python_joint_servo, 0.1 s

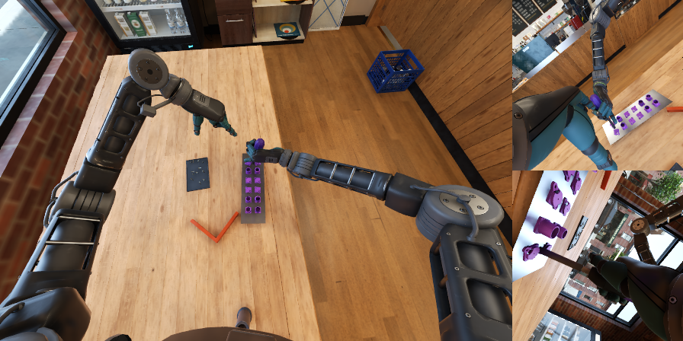R joints 75 28 -113 83 -124 -31 116, 598 69 138, 81 58 -9, -57 82 7, 0, tips 66 95 79, 21 43 86, 5 36 75, -11 43 77. L joints 51 36 -31 96 86 -96 -41, 530 169 260, 0 0 -100, -8 100 0, 71, tips 15 13 123, 15 -104 124, 6 -43 74, -10 -40 66. Torso joints 321. Base. Head 7 66. Camera 219 7 702, 41 5 -91, 12 -99 0
right.servo_j([1.316, 0.485, -1.967, 1.444, -2.166, -0.539, 2.033])
right.gripper.move(0.000)
right.move_thumb(0.066, 0.095, 0.079)
right.move_index(0.021, 0.043, 0.086)
right.move_middle(0.005, 0.036, 0.075)
right.move_ring(-0.011, 0.043, 0.077)
left.servo_j([0.893, 0.632, -0.547, 1.679, 1.501, -1.667, -0.724])
left.gripper.move(0.071)
left.move_thumb(0.015, 0.013, 0.123)
left.move_index(0.015, -0.104, 0.124)
left.move_middle(0.006, -0.043, 0.074)
left.move_ring(-0.010, -0.040, 0.066)
torso.move(0.321)
base.move(0.000, 0.000, 0.000)
head.move(0.122, 1.144)

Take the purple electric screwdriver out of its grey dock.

right.servo_j([1.320, 0.486, -1.970, 1.445, -2.166, -0.535, 2.038])
right.move_thumb(0.064, 0.096, 0.079)
right.move_index(0.021, 0.042, 0.082)
right.move_middle(0.005, 0.036, 0.070)
right.move_ring(-0.011, 0.042, 0.073)
left.servo_j([0.893, 0.632, -0.547, 1.678, 1.500, -1.667, -0.724])
left.move_thumb(0.015, 0.012, 0.123)
left.move_index(0.015, -0.105, 0.124)
left.move_ring(-0.010, -0.040, 0.065)
